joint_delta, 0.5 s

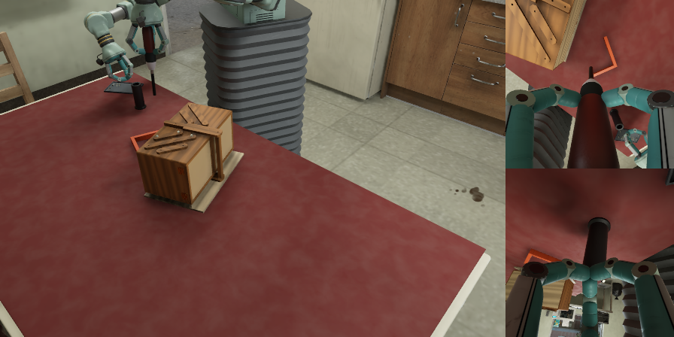R joints 67 22 -72 65 -110 99 -6, 534 -49 115, -27 48 -83, -95 -28 15, 0, tips 0 -8 132, 7 4 132, -7 4 132. L joints 117 52 -105 108 -114 112 28, 470 293 343, 6 6 -100, 98 17 7, 26, tips 0 23 132, 18 -9 132, -18 -8 132. Torso joints 397. Base. Camera 634 1547 835, -29 -74 -61, -93 37 -1

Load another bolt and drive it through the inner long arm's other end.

R455451565470561505695500t500502499i496499498m504498498 L425359577506538473673485t500484490i482513485m517511487 B500500500
